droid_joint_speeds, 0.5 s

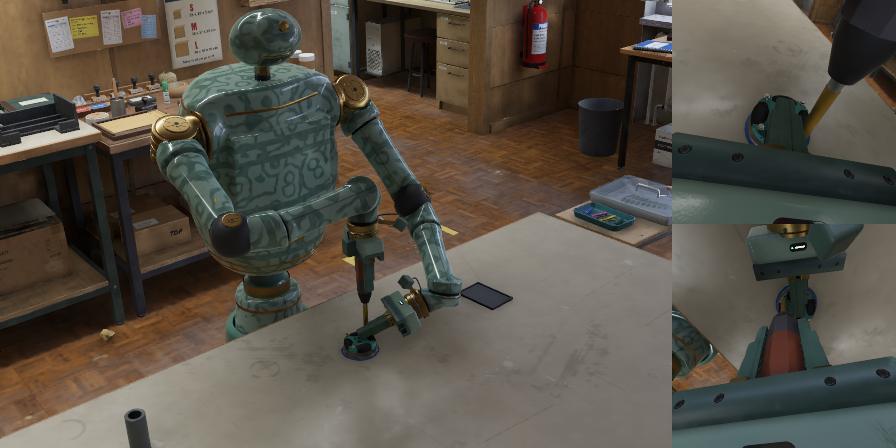R joints 74 12 -80 97 -152 120 146, 418 3 919, 0 0 -100, 97 -26 0, 31. L joints 45 12 -55 51 139 -89 102, 435 -21 805, -34 -88 -33, -93 36 0, 0. Torso joints 339. Base. Camera 1682 -1003 1797, -73 54 -41, 61 79 -4

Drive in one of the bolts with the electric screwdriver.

[-0.01, 0.00, 0.00, -0.01, 0.00, -0.01, 0.00, 0.81, 0.00, -0.01, 0.00, -0.01, 0.00, 0.00, -0.01, 1.00, 0.000, 0.000, 0.000, 0.000]
